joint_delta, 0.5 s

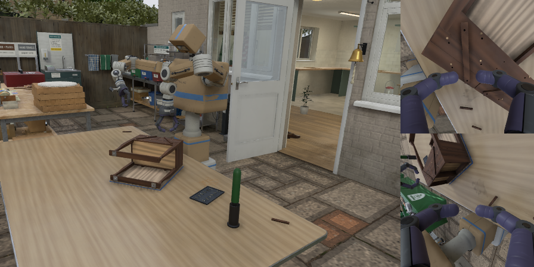R joints 104 57 -106 110 -43 30 -115, 382 -175 282, 0 71 -70, 0 -70 -71, 21, tips 0 -19 130, 0 19 131. L joints 112 38 -115 118 -71 10 -23, 345 257 206, -1 -2 -100, 98 -20 0, 23, tips 0 20 130, 0 -20 130. Torso joints 536. Base. Camera 1138 1615 654, -57 -77 -28, -81 59 4

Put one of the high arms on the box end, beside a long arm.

Rt500501500i500499500 L486610553465592577407500t500500500i500500500 B500500500
